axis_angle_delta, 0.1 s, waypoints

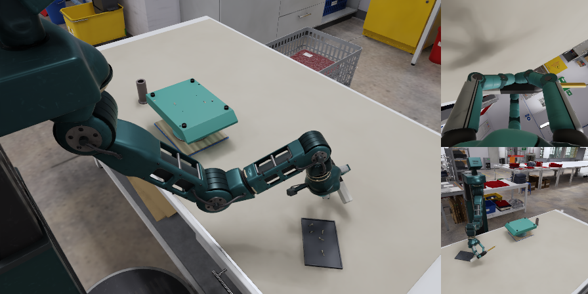R 644 -215 80, 74 19 -64, 48 52 71, 15, tips 0 -7 143, 7 4 144, -28 16 153. Base. Camera -33 -556 813, 46 59 -67, 79 -61 1

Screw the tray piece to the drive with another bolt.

position: 1.1 2.8 0.0; rotation: 0.84 -0.12 -0.53 9.5; gripper: 0.0; thumb: 0.0 0.5 -0.3; index: -1.5 -0.9 -1.2; middle: 4.0 -2.3 -2.6
base: 0.0 0.0 0.0
